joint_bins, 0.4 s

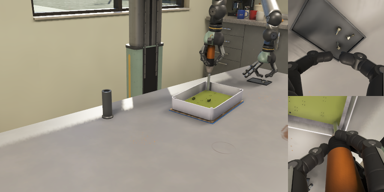R joints 91 8 -121 102 -59 -3 -28, 408 -12 170, -5 0 -100, -86 -51 4, 30, tips 0 -20 144, 23 7 146, 0 28 146, -23 6 147. L joints 73 50 -122 82 -44 -5 -12, 469 378 35, 0 0 -100, 72 70 0, 9, tips 0 14 129, 23 -103 129, 0 -12 131, -23 -101 131. Torso joints 884. Base. Camera 1288 -1117 514, -73 58 -35, 62 78 1

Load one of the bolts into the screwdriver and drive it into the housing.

128 128 128 128 128 128 128 30 128 128 128 128 128 128 128 127 128 128 128 128 128 128 128 128 128 128 128 18 128 128 128 128 128 128 128 128 128 128 128 128 128 128 128 128
